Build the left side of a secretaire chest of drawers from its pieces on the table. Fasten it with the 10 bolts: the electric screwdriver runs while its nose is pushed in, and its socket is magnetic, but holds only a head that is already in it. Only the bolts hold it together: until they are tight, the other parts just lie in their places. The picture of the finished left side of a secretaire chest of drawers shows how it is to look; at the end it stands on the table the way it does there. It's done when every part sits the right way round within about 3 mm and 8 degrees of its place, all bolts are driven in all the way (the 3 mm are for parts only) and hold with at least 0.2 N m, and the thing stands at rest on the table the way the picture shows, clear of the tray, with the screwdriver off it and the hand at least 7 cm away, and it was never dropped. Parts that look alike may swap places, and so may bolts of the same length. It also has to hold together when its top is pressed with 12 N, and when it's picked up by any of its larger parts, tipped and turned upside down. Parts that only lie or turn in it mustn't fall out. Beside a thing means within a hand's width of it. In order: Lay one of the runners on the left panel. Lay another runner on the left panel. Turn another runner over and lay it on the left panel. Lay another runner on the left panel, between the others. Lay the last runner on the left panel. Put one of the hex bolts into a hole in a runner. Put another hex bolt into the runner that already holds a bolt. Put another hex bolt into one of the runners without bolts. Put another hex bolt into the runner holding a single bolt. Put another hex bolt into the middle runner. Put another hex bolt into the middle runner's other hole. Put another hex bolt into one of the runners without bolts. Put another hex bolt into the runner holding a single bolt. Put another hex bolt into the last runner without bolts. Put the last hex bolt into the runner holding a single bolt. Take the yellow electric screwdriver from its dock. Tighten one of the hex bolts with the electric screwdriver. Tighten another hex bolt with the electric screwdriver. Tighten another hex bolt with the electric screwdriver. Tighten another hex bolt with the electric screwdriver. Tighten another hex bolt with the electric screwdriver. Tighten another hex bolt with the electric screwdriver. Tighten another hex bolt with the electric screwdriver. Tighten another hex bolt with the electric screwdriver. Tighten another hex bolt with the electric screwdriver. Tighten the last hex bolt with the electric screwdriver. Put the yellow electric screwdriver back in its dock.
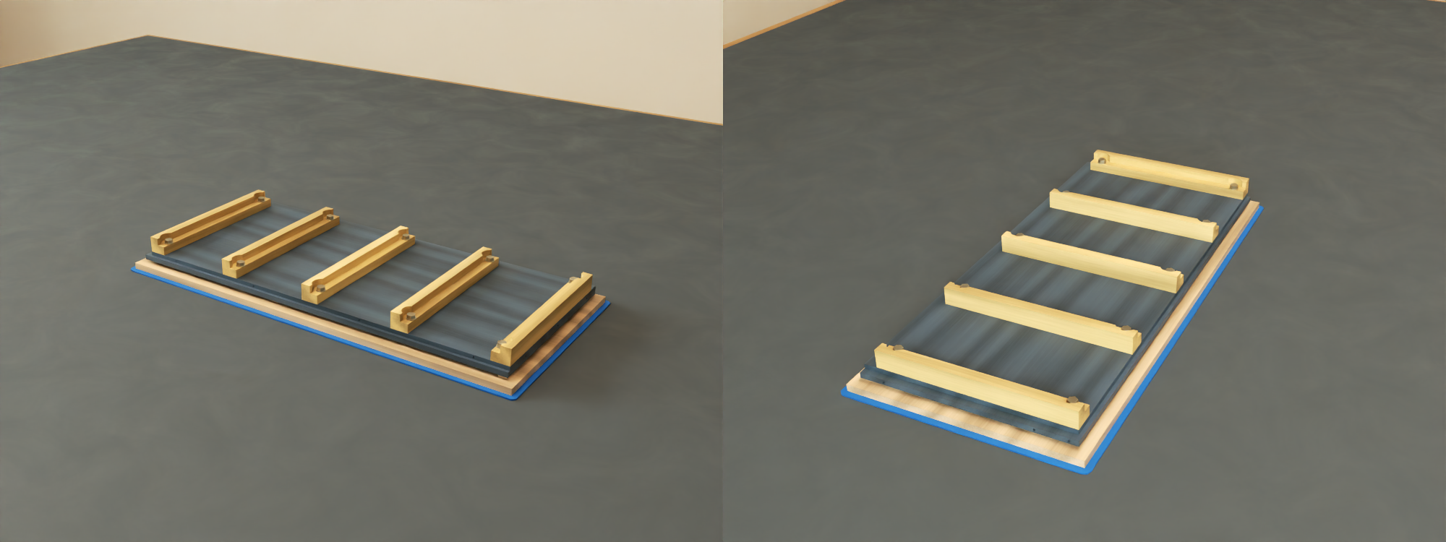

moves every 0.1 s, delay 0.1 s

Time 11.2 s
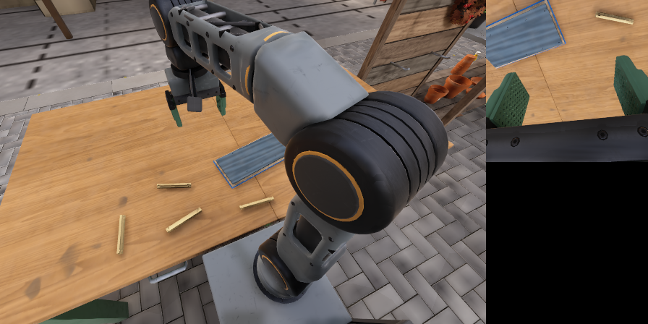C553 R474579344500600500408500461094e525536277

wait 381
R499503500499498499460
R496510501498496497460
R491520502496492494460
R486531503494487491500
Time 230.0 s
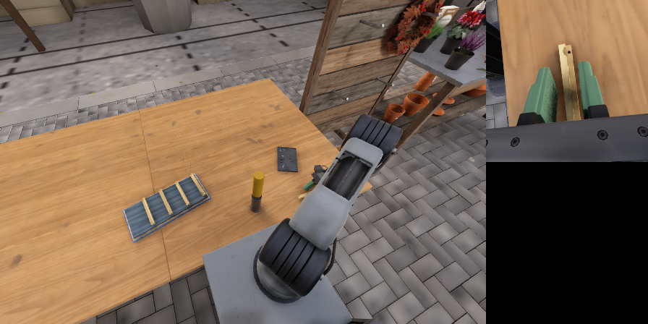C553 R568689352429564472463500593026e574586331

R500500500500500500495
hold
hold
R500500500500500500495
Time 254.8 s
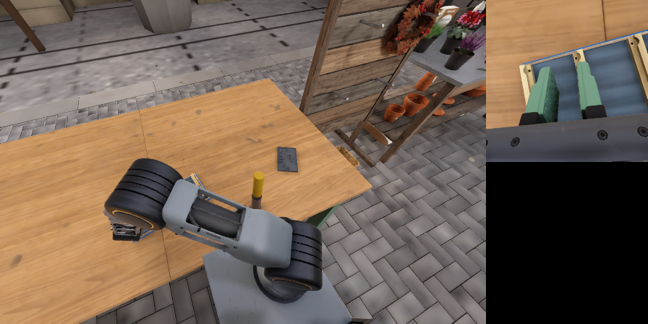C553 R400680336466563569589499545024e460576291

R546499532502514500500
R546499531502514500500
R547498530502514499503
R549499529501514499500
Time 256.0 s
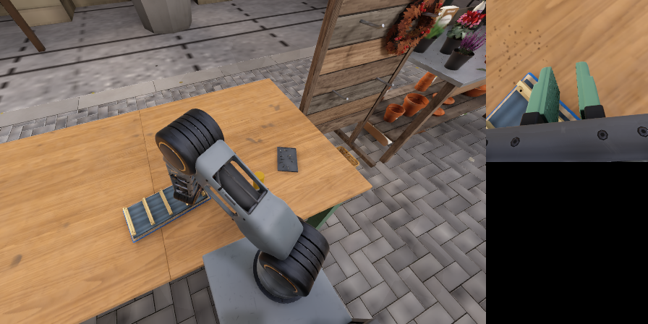C553 R461680372513560579599498486022e476570315

R551500520502514499500
R552501520501514500500
R552501519501514500500
R552500517501514499500
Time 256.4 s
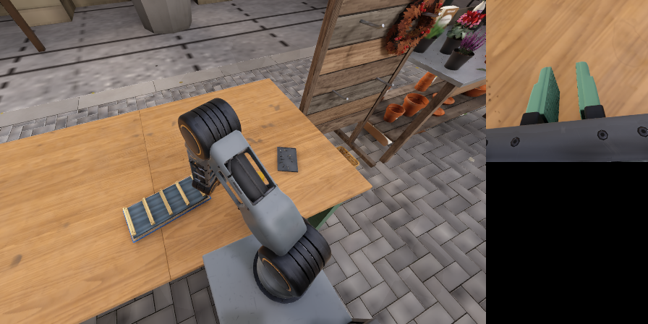C553 R483680381529558576594497466022e485570324

R553500516502514499500
R553500515502514499500
R554501513501514500500
R554501512501514500500
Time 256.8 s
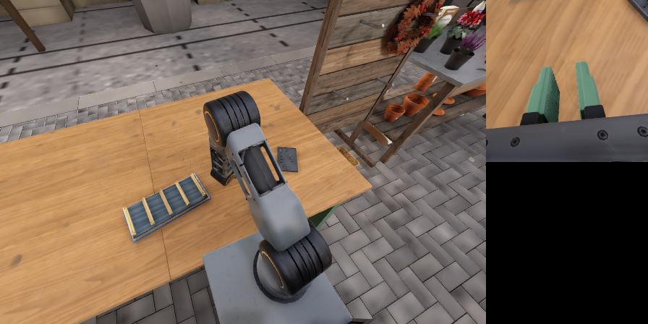C553 R506680388544556570585498448022e495571332

R555501511501514499500
R554501510501514499500
R554501510502514500500
R554501510502514500500
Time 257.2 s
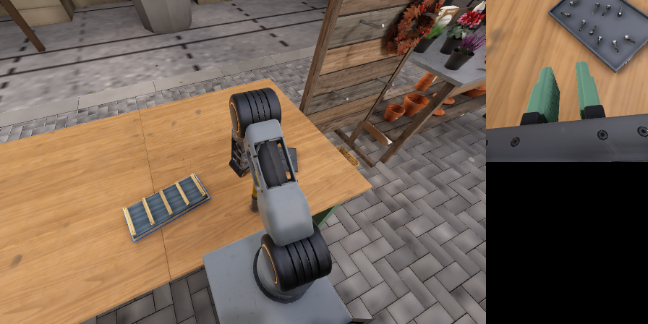C553 R529680393558555560573498431022e508572338

R554501510501515499500
R551501509501514499500
R543503506501512500500
R533507504501509500500
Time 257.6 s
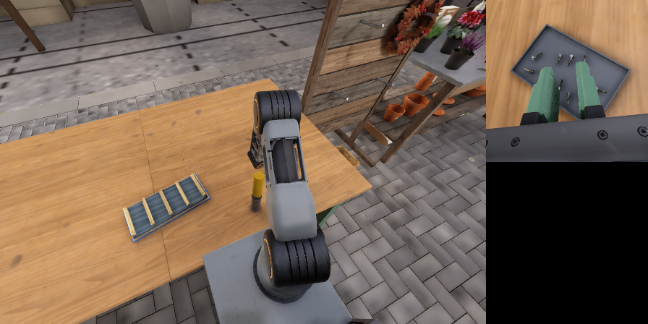C553 R552681397570554548557500418022e520575343

R519509502501505499500
R508510501
R502507500500501500500
R500504500
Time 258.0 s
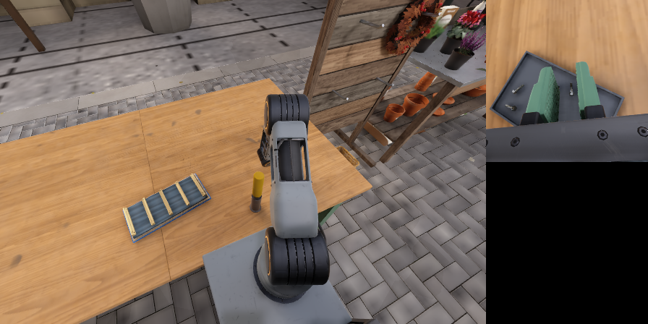C553 R561684398574553542549500413022e525580345

R499502500
hold
R500500500
hold
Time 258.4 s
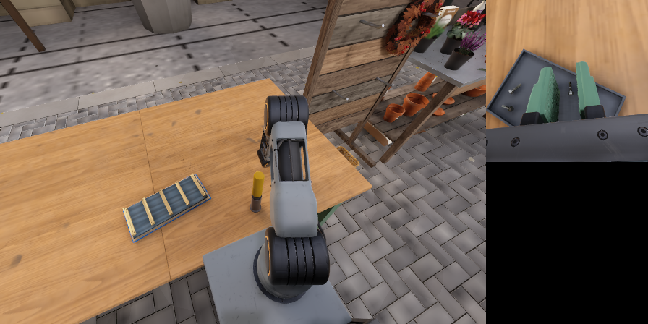C553 R562686398574553541549500413022e525581346

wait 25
R500500500500500500490
R499500500500501500500
R499501500500502500500
hold
R500504500
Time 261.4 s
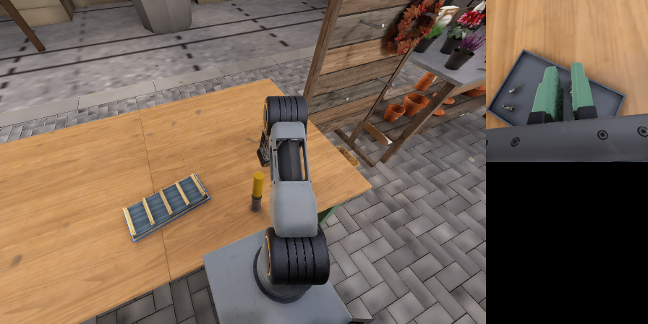C553 R561686398575553540547500412012e525581346

R500508500
R500510500
R500506500
R500503499
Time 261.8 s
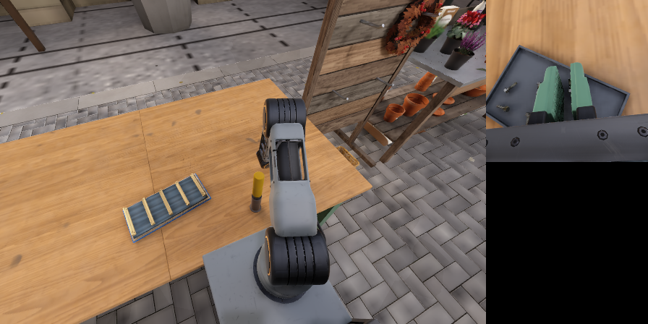C553 R561689398575553540547500412012e525583347

hold
R500501500500500500488
hold
hold
hold
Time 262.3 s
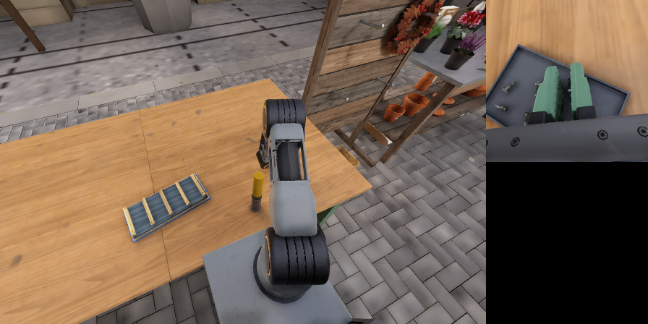C553 R561689398575553540547500412008e525584347

hold
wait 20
R500498499
R499494499
R493489498499499502500
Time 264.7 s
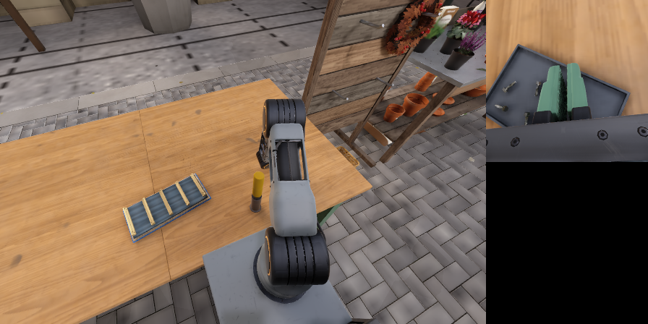C553 R561689398575553540547500412006e525584347

R482486496498499504500
R470485493496499505500
R458488490494499507500
R451492487494498509500
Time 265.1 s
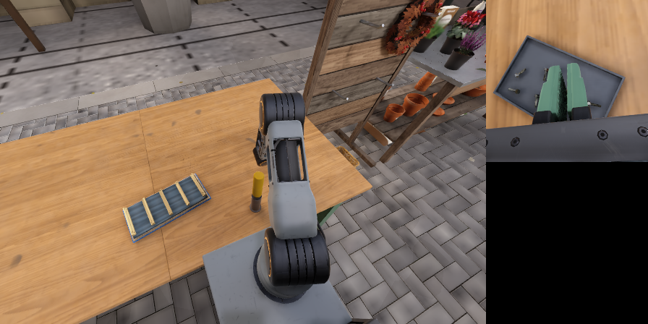C553 R554684396572558539548500412006e521577344

R448495486493498510500
R447497485493498510500
R446498485493498510500
R446498485493498510500
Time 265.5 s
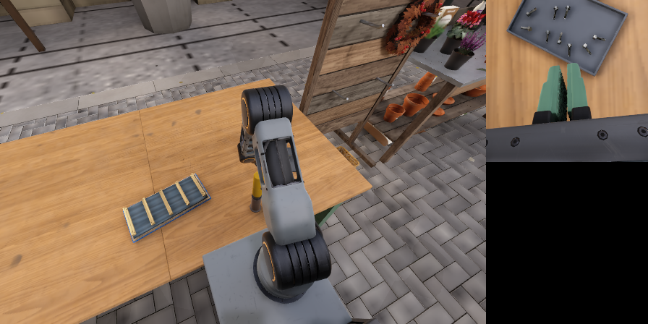C553 R533681390562570535551498414006e511569337

R446498485493498510500
R445498485493498511500
R445498485492498511500
R446498484493498510500
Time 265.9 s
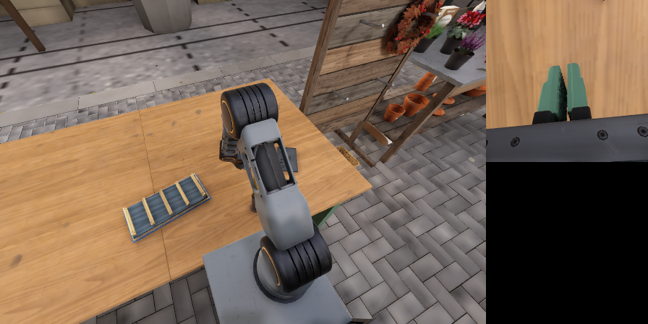C553 R510680384550581529554497416006e502566331

R446498483493498510500
R447499481493498510500
R447499481493498511500
R446499481493498511500
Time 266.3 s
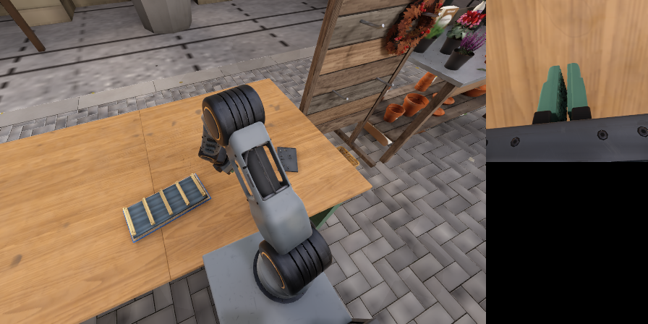C553 R487679376537590522557497418006e494564326

R446499480493498510500
R446500479493498510500
R445500479493498510500
R445501479492497510500
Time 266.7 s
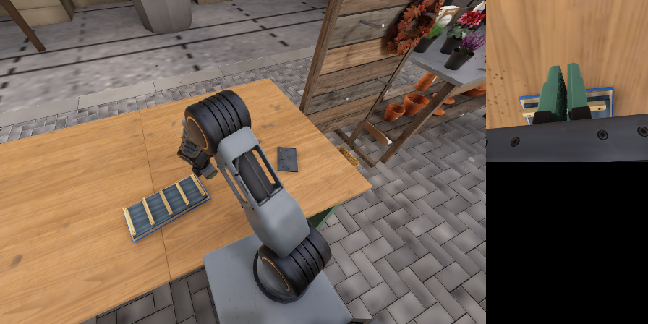C553 R464679368523596514559497420006e487564321

R445501479492497510500
R446501480493498511500
R447500481493498511500
R447500481493498510500
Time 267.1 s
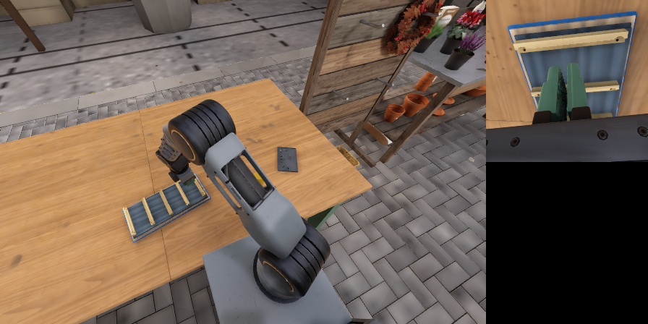C553 R442679359509599504563498422006e480568317

R448501481493498510500
R447502480493498510500
R447502480493498510500
R448502479493498510500
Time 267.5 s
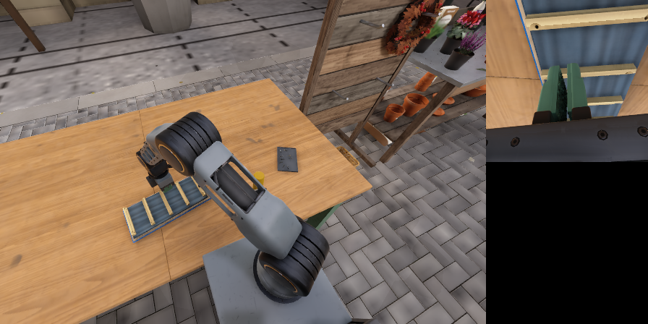C553 R419679350495600494565499424006e473573315

R448502478493498511500
R450503477493498511500
R453503478493498510500
R461505483495499508500
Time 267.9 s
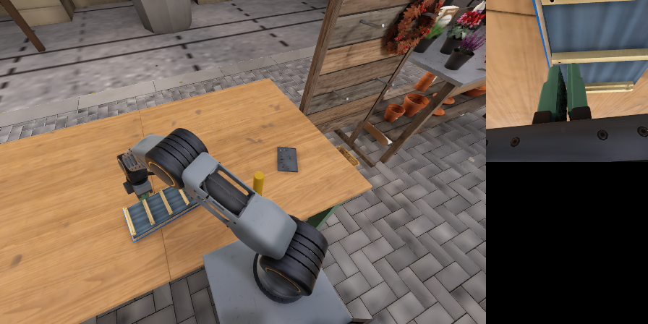C553 R398680341481597484568501426006e466582313

R473509489496499505500
R485512494498499503500
R494511498499500502500
R499508500
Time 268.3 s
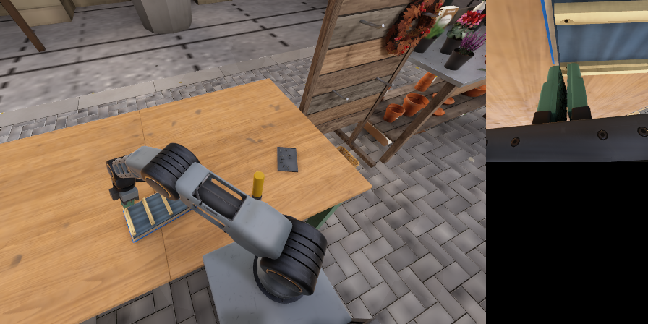C553 R386683335474594478569502427006e461591311

R500505501
R500503500
hold
hold
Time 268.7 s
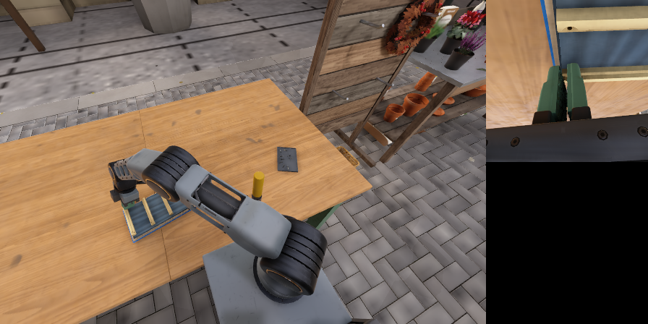C553 R385686335473594478568502427006e461593312

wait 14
R500501500
R500502500
R500503500
R500503500
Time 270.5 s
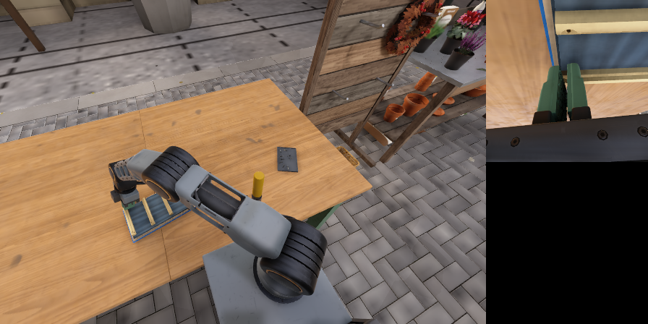C553 R385686335473594478568502427006e461593312

R500503500
R500503500
hold
hold
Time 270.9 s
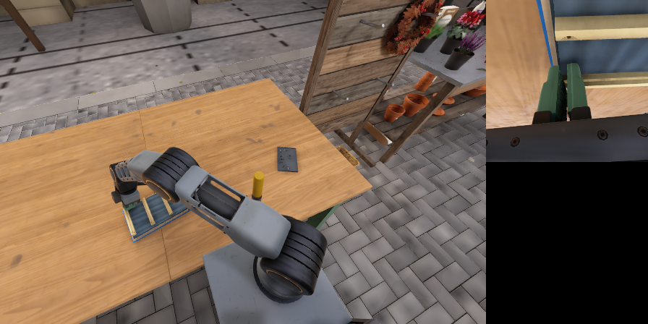C553 R385688335473594478568502427006e461594312

hold
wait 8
R500500500500500500514
R500500500500500500506
hold
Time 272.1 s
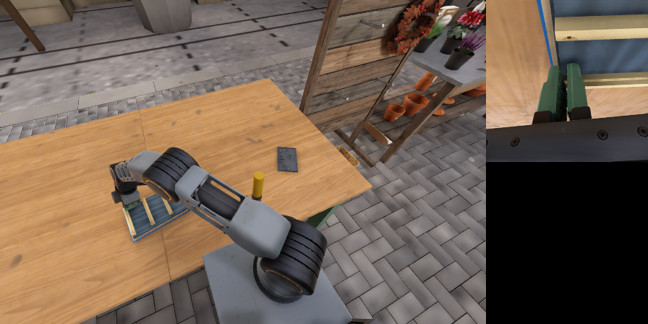C553 R385688335473594478568502427006e461594312

hold
hold
hold
hold
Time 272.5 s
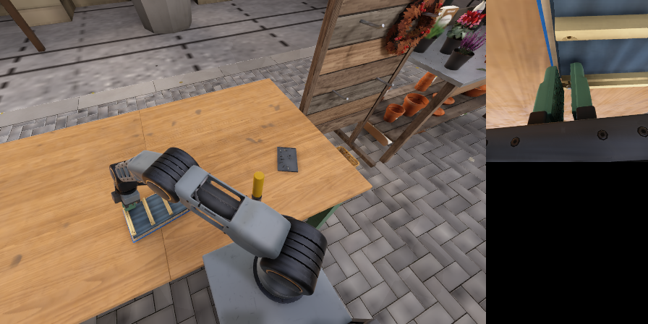C553 R385688335473594478568502427012e461594312

hold
hold
hold
hold
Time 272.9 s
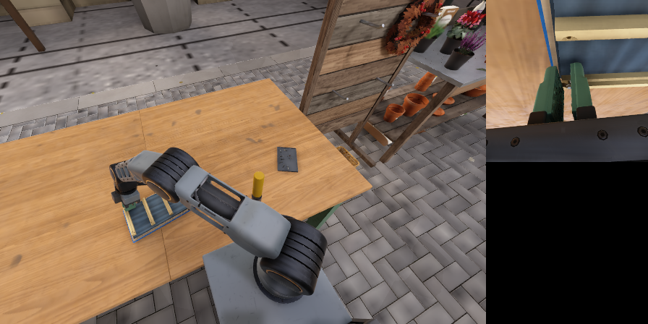C553 R385688335473594478568502427012e461594312

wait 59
R501498501
R502495501
R505491502500501499510
R513487506499505496500
R524486512498508494500
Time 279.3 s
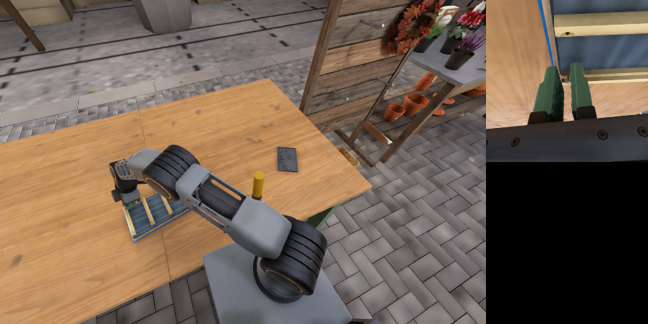C553 R387685336474594478567502426012e461592312

R537489518496512491500
R546495520496514489500
R551498522496516488500
R552499522495516487500
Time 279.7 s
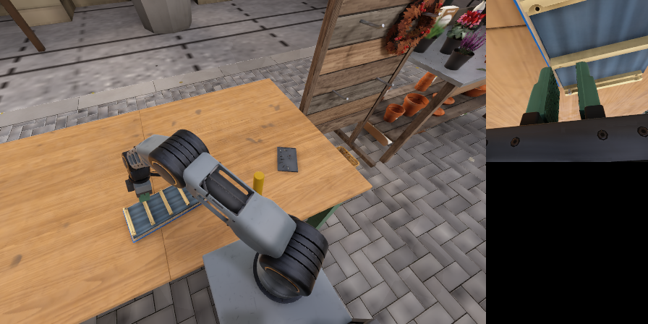C553 R403681344483596478552490415022e467584315

R552500521495516487500
R553500521495516487500
R552499520496517488500
R552500520496516487500
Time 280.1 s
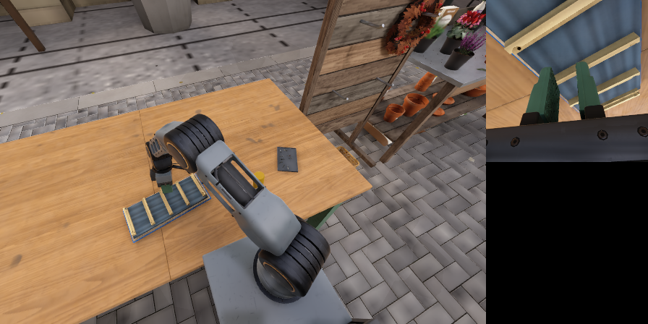C553 R425681353494596474527476407022e475579321

R551500520495516487500
R552500520495516488500
R554499520495516488500
R553498518496516487500
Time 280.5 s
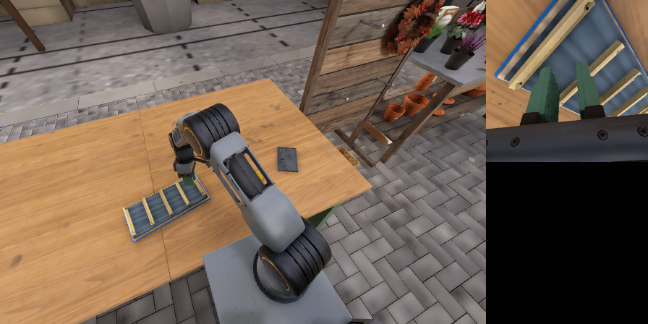C553 R447681361504594467500467405022e483576328

R552499517496516487500
R552500516495516487500
R553500516495516487500
R554500515496516487500
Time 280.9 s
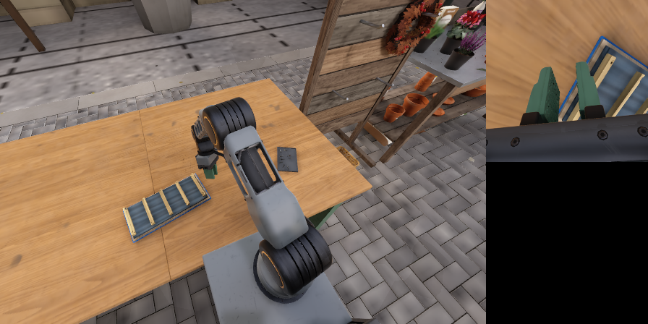C553 R469680368512590459471464411022e492576334

R554499514496516488500
R552499513495516488500
R553500514495517487500
R553502514496516487500
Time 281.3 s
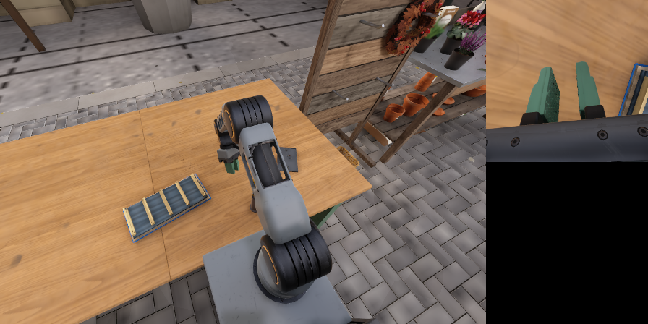C553 R492680374517585450445466424022e502579341

R553503513496516487500
R553502511495516487500
R552501510495516488500
R552500509496517487500
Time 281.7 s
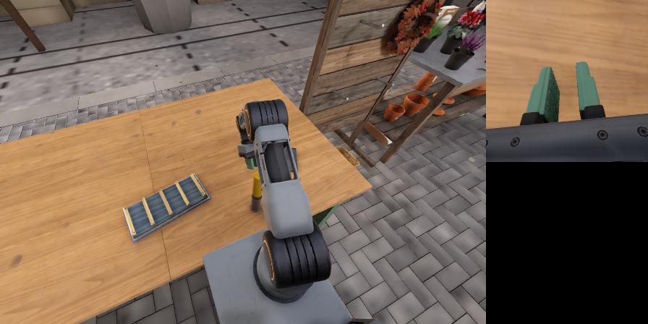C553 R514681380519578440423474443022e514585346

R553501508496517487500
R553502508495516487500
R552502509495516487500
R548503509496516488500
